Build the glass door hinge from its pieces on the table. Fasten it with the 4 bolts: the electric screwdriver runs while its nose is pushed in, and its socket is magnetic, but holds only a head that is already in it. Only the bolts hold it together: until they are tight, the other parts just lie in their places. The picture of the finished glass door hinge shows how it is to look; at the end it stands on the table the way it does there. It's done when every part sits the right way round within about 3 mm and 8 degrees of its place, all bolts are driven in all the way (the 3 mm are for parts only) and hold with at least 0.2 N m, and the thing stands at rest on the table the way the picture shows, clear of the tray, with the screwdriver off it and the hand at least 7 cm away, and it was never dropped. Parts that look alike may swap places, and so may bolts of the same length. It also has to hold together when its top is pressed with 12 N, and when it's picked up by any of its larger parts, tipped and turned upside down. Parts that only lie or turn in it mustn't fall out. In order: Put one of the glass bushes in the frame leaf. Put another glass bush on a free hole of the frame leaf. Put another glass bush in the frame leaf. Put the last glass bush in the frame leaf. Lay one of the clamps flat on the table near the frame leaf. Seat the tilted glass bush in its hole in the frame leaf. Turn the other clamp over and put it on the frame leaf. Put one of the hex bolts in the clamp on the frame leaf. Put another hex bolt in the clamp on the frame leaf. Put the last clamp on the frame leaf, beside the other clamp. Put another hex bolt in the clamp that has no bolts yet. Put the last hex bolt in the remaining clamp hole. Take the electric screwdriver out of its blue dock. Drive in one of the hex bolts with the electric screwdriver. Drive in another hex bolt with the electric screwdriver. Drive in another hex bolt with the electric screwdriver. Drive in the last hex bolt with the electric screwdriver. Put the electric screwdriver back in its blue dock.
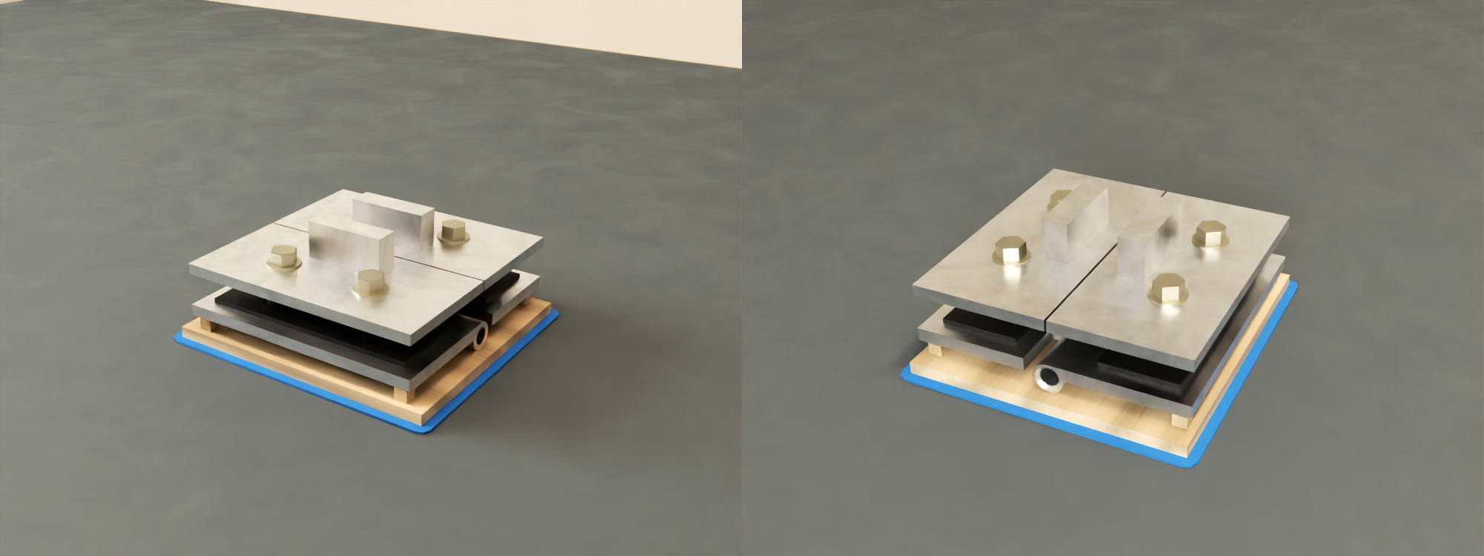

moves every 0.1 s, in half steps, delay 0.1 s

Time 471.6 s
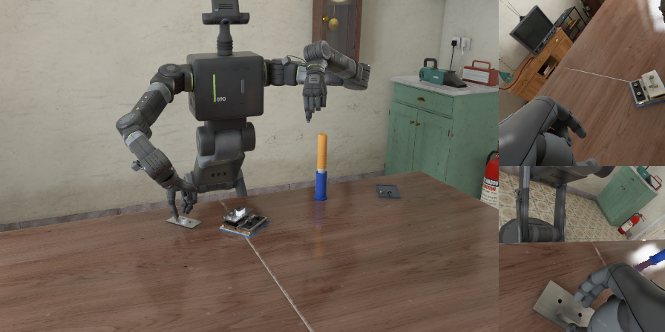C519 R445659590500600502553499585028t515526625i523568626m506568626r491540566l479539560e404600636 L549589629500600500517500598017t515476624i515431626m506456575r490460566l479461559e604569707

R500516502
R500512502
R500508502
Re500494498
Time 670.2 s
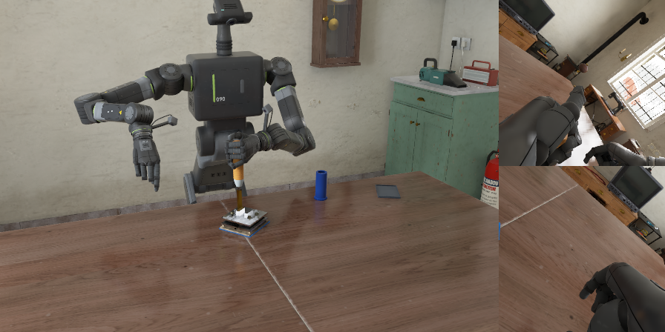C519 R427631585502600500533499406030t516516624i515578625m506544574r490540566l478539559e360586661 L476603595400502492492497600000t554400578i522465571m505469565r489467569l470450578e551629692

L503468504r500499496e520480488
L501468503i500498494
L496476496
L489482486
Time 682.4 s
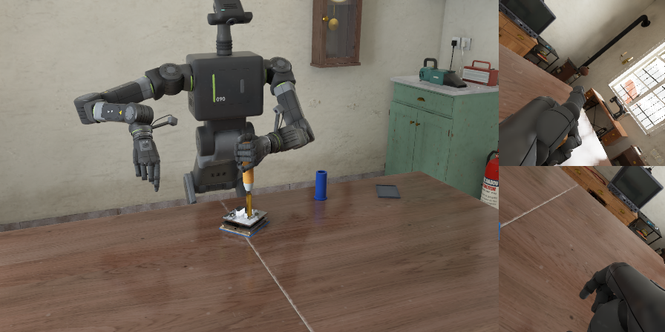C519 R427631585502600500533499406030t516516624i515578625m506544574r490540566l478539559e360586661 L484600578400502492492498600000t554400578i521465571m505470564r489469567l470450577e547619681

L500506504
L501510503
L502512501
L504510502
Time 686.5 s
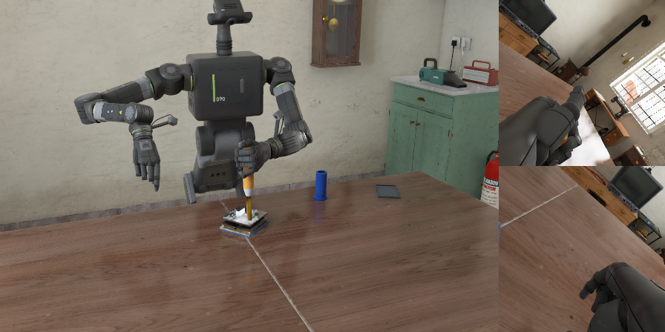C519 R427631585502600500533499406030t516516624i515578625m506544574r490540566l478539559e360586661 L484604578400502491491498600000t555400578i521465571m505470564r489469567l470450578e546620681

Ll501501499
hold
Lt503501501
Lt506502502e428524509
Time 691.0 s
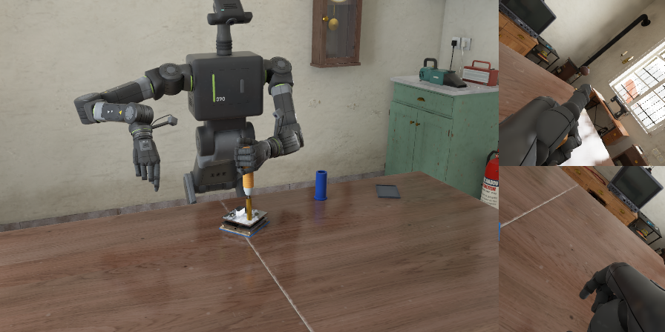C519 R427631585502600500533499406030t516516624i515578625m506544574r490540566l478539559e360586661 L484603578400503492492498600000t564404580i521466570m505470564r489469567l471451577e539622682

L504470504e519490494
L505460507e524486492
L512460515r500498496e539486498
L523458525e554488505
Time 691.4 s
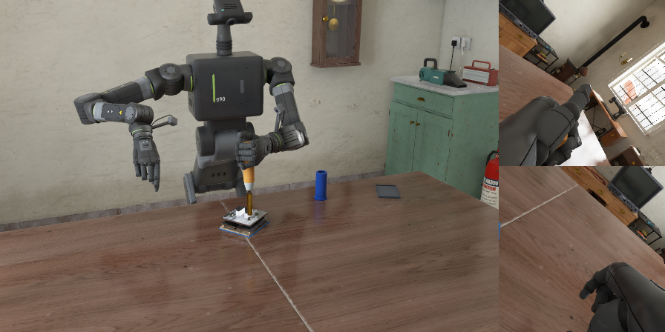C519 R427631585502600500533499406030t516516624i515578625m506544574r490540566l478539559e360586661 L485598578400501491491498600000t564404580i521466570m505470564r489469566l471451577e543621681

L536454539
L552454549
L563458561e574502535
L570464569e581502543
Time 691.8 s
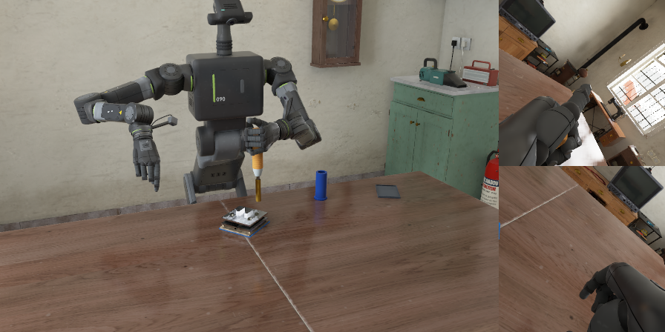C519 R427631585502600500533499406030t516516624i515578625m506544574r490540566l478539559e360586661 L493590586400502491491498600000t564404580i521466570m505470563r489469566l471451577e554620684

L575472574
L577478575r500498496
L578478575
L577478577e562502563
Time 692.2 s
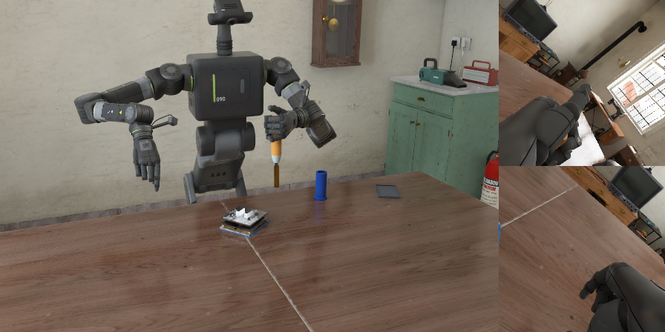C519 R427631585502600500533499406030t516516624i515578625m506544574r490540566l478539559e360586661 L510584603400502491491498600000t564404580i521466570m505470563r489469566l471451577e573622698

L578480575
L578482575
L578482575
L577482575
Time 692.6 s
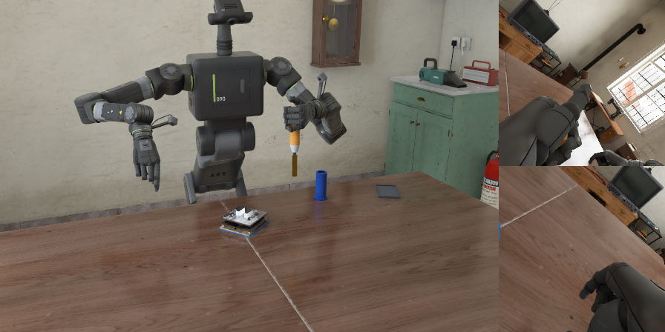C519 R427631585502600500533499406030t516516624i515578625m506544574r490540566l478539559e360586661 L523581616400502491491498600000t564404580i521466570m505470563r489469566l471451577e582622709

L572486570
L568490566
L562496558
L557502551
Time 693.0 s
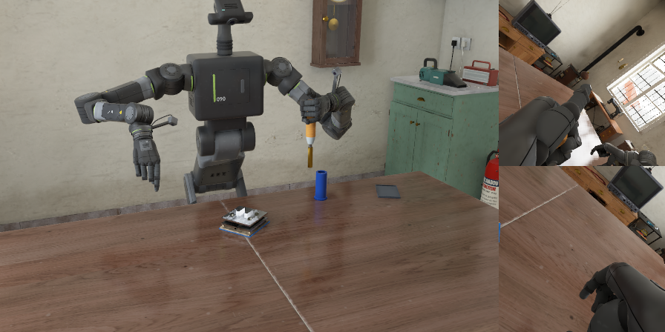C519 R427631585502600500533499406030t516516624i515578625m506544574r490540566l478539559e360586661 L539579631400502491491498600000t564404580i521466570m505470563r489469566l471451577e591622726

L551504541
L543502535
L528500525
L516500517
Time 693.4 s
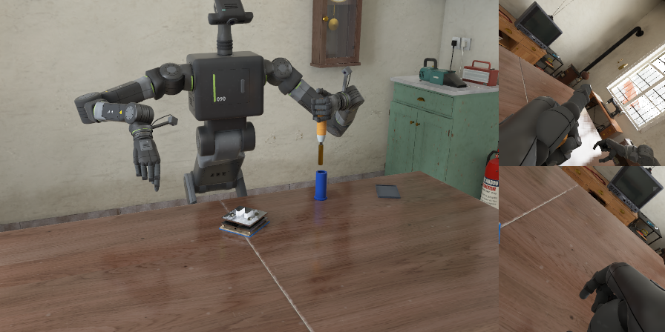C519 R427631585502600500533499406030t516516624i515578625m506544574r490540566l478539559e360586661 L547580638400502491491498600000t564404580i521466570m505471563r489469566l471451577e593622733

L508500511
hold
hold
hold
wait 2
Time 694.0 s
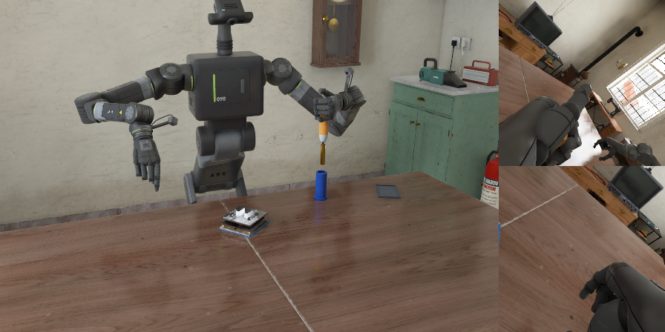C519 R427631585502600500533499406030t516516624i515578625m506544574r490540566l478539559e360586661 L548581640400501492492498600000t564404580i521466570m505471563r489469566l471451577e593622735

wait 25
L499500502
L497506501
L496514500498500499500
L494518499
L496522498
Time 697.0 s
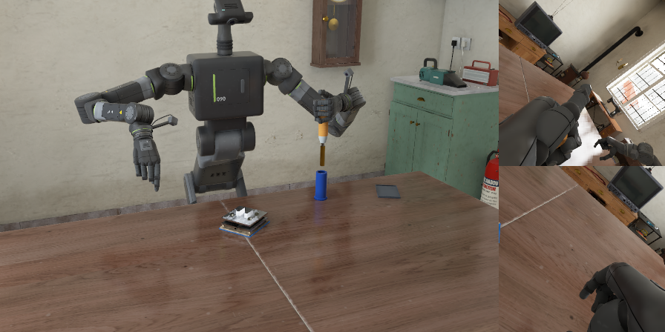C519 R427631585502600500533499406030t516516624i515578625m506544574r490540566l478539559e360586661 L548583639400501492492498600000t564404580i521466570m505471563r489469566l471451577e591624735

L498524499
L500528500
L499528502
L499534502
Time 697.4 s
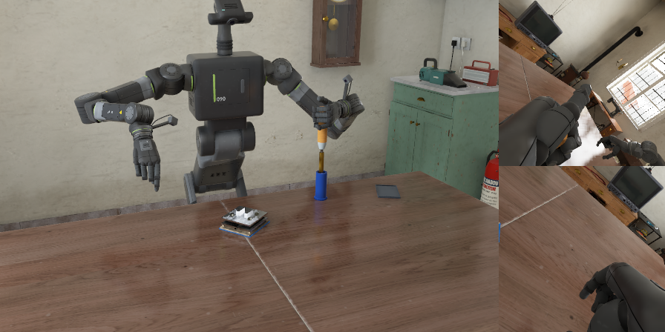C519 R427631585502600500533499406030t516516624i515578625m506544574r490540566l478539559e360586661 L547589639400501492492498600000t564404580i521466570m505471563r489469566l471451577e589626737

L499544502
L501550503
L503554504
L503552504
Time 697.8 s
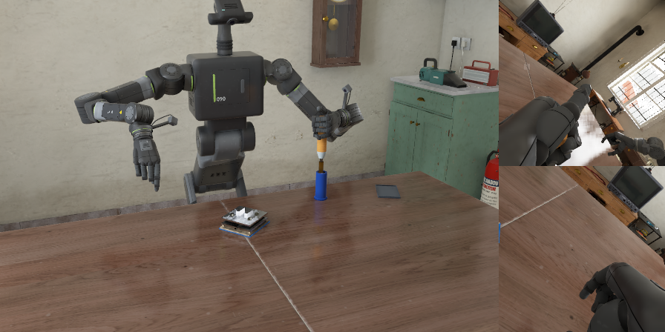C519 R427631585502600500533499406030t516516624i515578625m506544574r490540566l478539559e360586661 L547597639400501492492498600000t564404580i521466570m505471563r489469566l471451577e586629739

L498548504
L495538502
L496530500
L498520499
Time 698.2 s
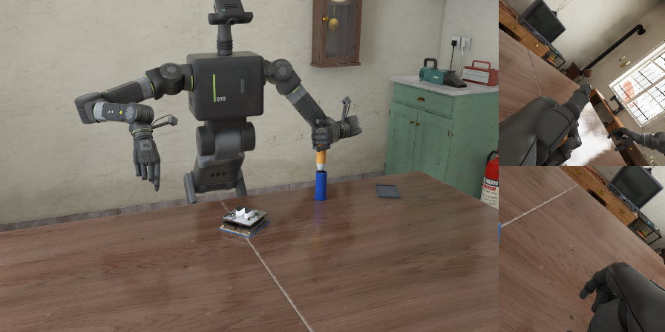C519 R427631585502600500533499406030t516516624i515578625m506544574r490540566l478539559e360586661 L547608639400501492492499600000t564404580i521466570m505471563r489469566l471451577e582633741

L500514500
L501514498m500496494
hold
hold
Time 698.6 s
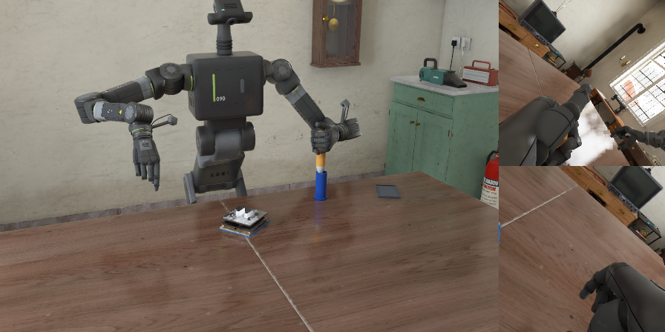C519 R427631585503600500533499406030t516516624i515578625m506544574r490540566l478539559e360586661 L546609639400503491491499600000t565404580i521466569m506471563r489470566l471451577e582633741

L503512499501502503500
hold
hold
L505510498
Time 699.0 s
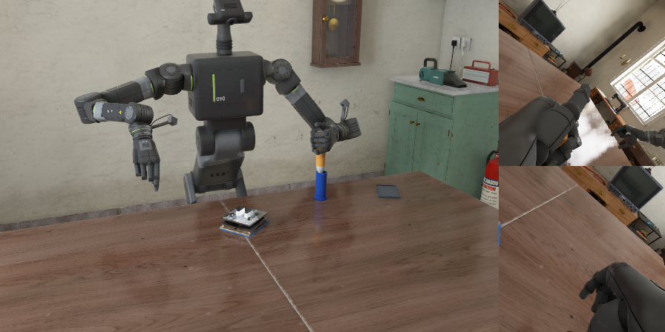C519 R427631585503600500533499406030t516516624i515578625m506544574r490540566l478539559e360586661 L546609639400503492492499600000t565404580i521466569m506471563r489470566l471451577e582633740

L507504495l500501499
L508498493
L511498496
L512498504
L506498510r500498496e502498510
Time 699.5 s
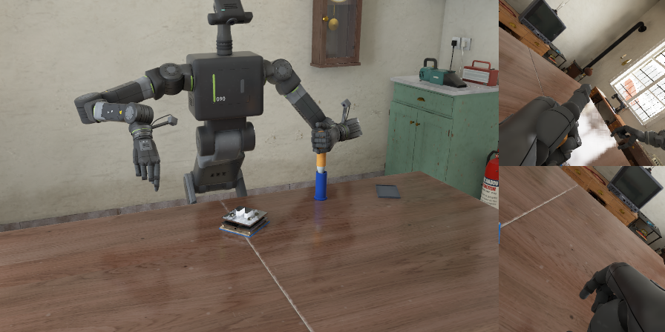C519 R427631585502600500533499406030t516516624i515578625m506544574r490540566l478539559e360586661 L547609638400502492492498600000t565404580i521466569m505471563r489470566l471452577e582633740

L498496513
L493496510
L490498506
L489498499
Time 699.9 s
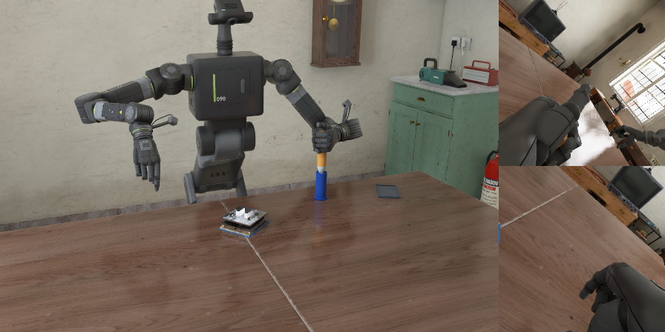C519 R427631585502600500533499406030t516516624i515578625m506544574r490540566l478539559e360586661 L548609640400501492492499600000t565404580i521466569m505471563r489470566l471452577e582633742

L491498495500500500500
L495498493
L499500493r500498496l500501499
L503500495
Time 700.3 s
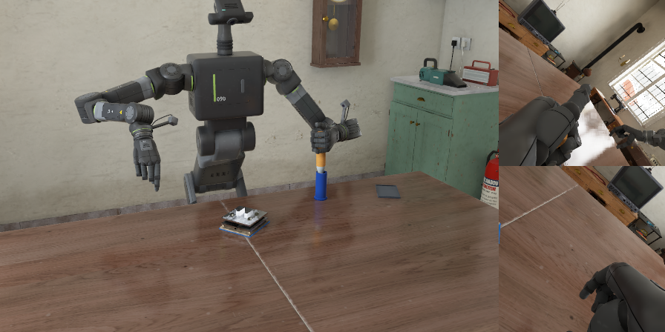C519 R427631585502600500533499406030t516516624i515578625m506544574r490540566l478539559e360586661 L546609639400502492492499600000t565404580i521466569m505471563r489470565l471452577e582633740

L505500498
L504500502l500501498
L501500507
hold
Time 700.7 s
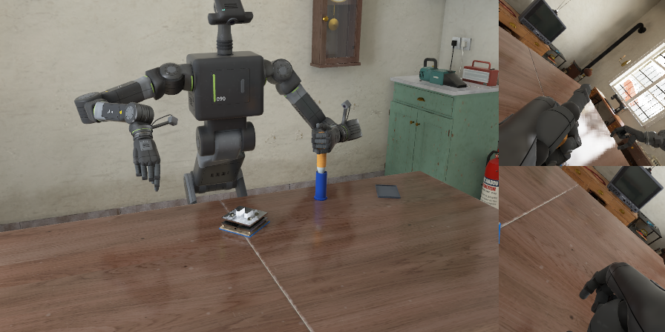C519 R427631585502600500533499406030t516516624i515578625m506544574r490540566l478539559e360586661 L547610639400501492492498600000t565404580i521466569m505471563r489470565l471453576e582633741

hold
Lm500496495
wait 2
L499500502
L499504502
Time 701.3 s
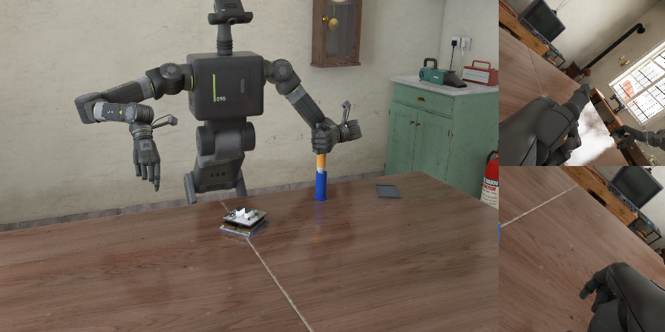C519 R427631585502600500533499406030t516516624i515578625m506544574r490540566l478539559e360586661 L547610639400501492492499600000t565404580i521466569m505471563r489470565l471453576e581633741

L500504500
hold
hold
hold
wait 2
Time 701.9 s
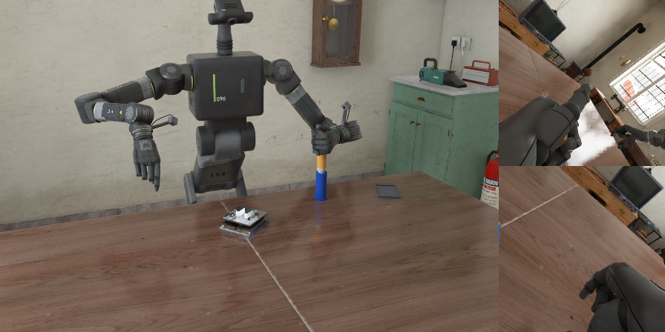C519 R427631585502600500533499406030t516516624i515578625m506544574r490540566l478539559e360586661 L547611639400501492492499600000t565404580i521466569m505471563r489470565l471453576e581633741

L499498502499500502500i500498499m500497500r500498500l500499500
Li500488516m500489521r500489519l500494506
Li501467531m500467541r499468535l498486512
Li502458530m499449542r498456535l498485511
Li501470516m500455526r498465519l498485508
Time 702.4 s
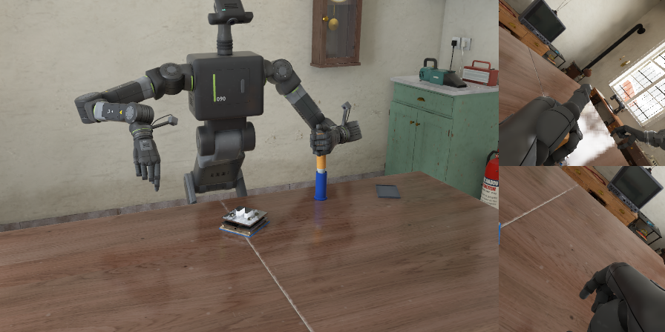C519 R427631585502600500533499406030t516516624i515578625m506544574r490540566l478539559e360586661 L547611639400501492492499600000t565404580i522447594m505452595r489451593l470444585e581634741

Li501485506m500475508r499481507
Li500492502m500491502r499492502l499495502
hold
Li500497500
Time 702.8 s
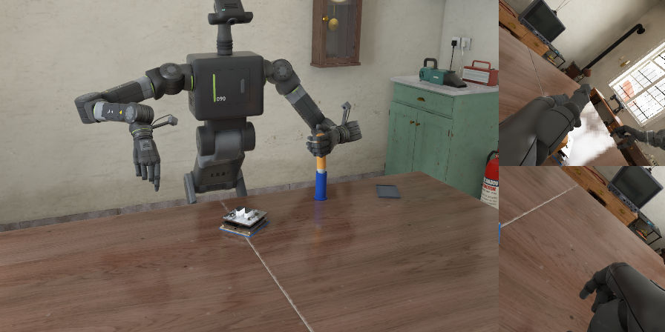C519 R427631585502600500533499406030t516516624i515578625m506544574r490540566l478539559e360586661 L547611639400501492492499600000t565404580i523421605m505416611r487423606l468432591e581634741

hold
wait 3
L501500498
L503500495
L506500492
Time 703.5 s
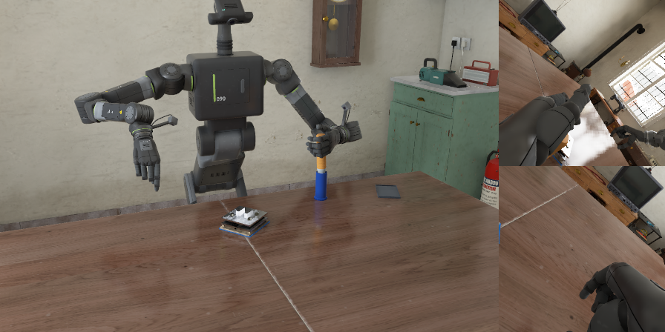C519 R427631585502600500533499406030t516516624i515578625m506544574r490540566l478539559e360586661 L547611639400501492492499600000t565404580i523420605m505416611r487422606l468432591e581634741

L514498489
L522496487
L530496484
L541498481
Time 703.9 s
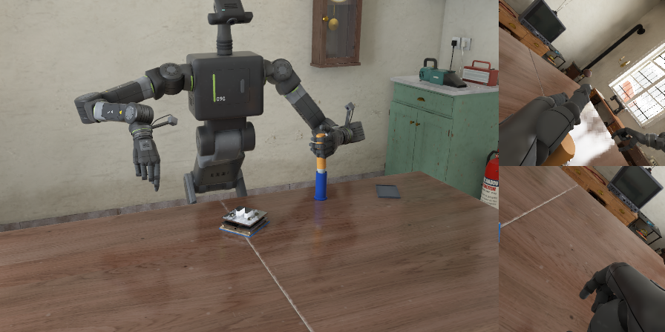C519 R427631585502600500533499406030t516516624i515578625m506544574r490540566l478539559e360586661 L551611636400501492492499600000t565404580i523420605m505416611r487422606l468432591e582633737

L551498479
L560498479
L566496480
L573492481
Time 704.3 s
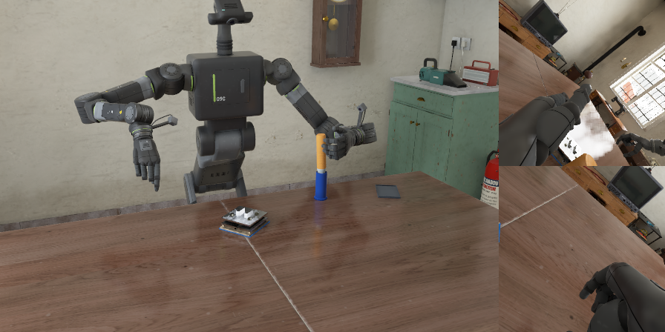C519 R427631585502600500533499406030t516516624i515578625m506544574r490540566l478539559e360586661 L563610631400501492492499600000t565404580i523420605m505416611r487422606l468432591e584630731

L575488484
L570488490
L556490495
L539490497
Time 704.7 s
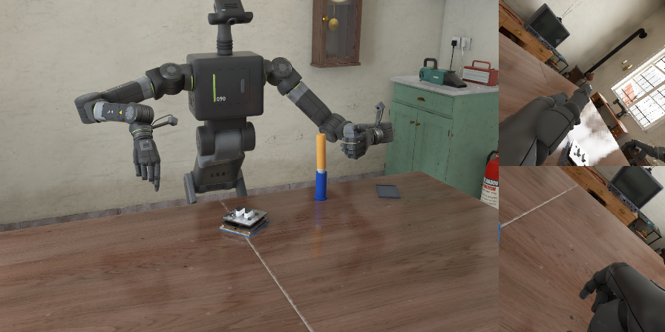C519 R427631585502600500533499406030t516516624i515578625m506544574r490540566l478539559e360586661 L576609628400501492492499600000t565404580i523420605m505416611r487422606l468432591e587625725

L522492500
hold
hold
hold
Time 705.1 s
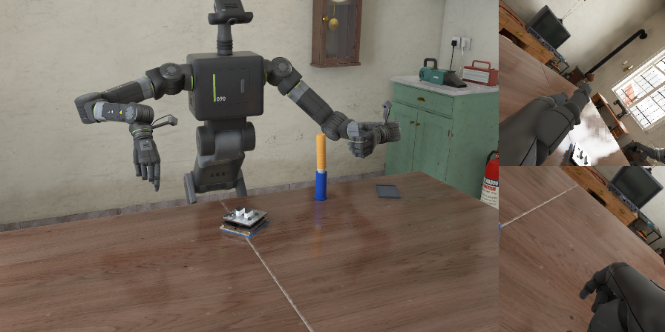C519 R427631585502600500533499406030t516516624i515578625m506544574r490540566l478539559e360586661 L580608628400501492492499600000t565404580i523420605m505416611r487422606l468432591e589623723

hold
hold
hold
hold
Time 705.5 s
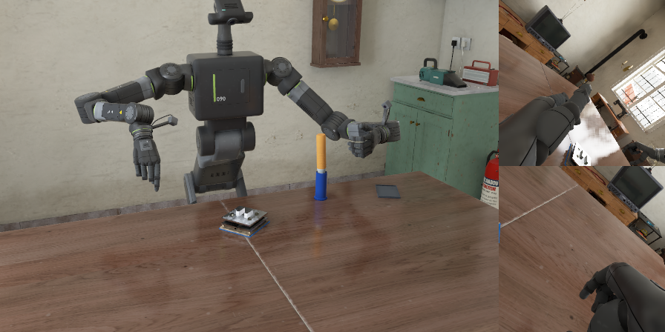C519 R427631585502600500533499406030t516516624i515578625m506544574r490540566l478539559e360586661 L580608628400501492492499600000t565404580i523420605m505416611r487422606l468432591e589623723

hold
hold
hold
hold
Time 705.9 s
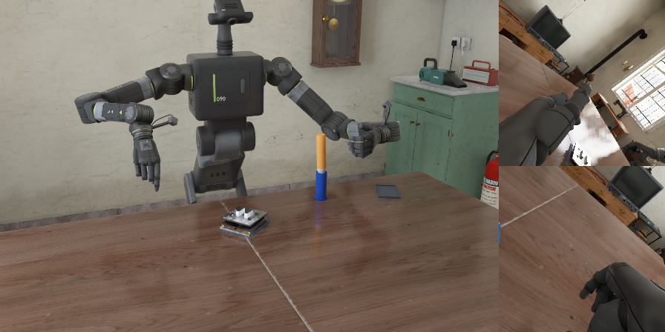C519 R427631585502600500533499406030t516516624i515578625m506544574r490540566l478539559e360586661 L580608628400501492492499600000t565404580i523420605m505416611r487422606l468432591e589623723

done
